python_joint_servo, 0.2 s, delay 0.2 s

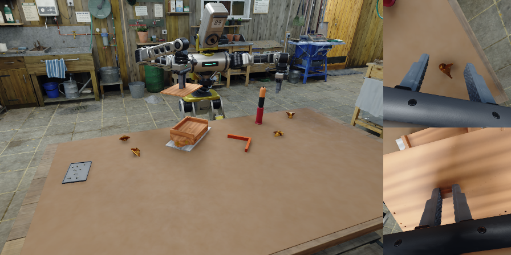R joints 117 53 -95 94 -72 106 -3, 441 -276 1059, 0 0 -100, 72 -70 0, 17. L joints 112 89 -102 118 -84 99 -106, 330 401 942, 0 0 -100, -71 70 0, 55. Torso joints 343. Base. Camera 1628 -569 1407, -86 25 -44, 28 96 0
right.servo_j([2.039, 0.929, -1.650, 1.636, -1.265, 1.844, -0.059])
right.gripper.move(0.017)
left.servo_j([1.961, 1.562, -1.773, 2.054, -1.474, 1.737, -1.849])
left.gripper.move(0.055)
torso.move(0.343)
base.move(0.000, 0.000, 0.000)

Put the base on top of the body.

right.servo_j([1.938, 0.910, -1.673, 1.687, -1.324, 1.731, -0.033])
right.gripper.move(0.000)
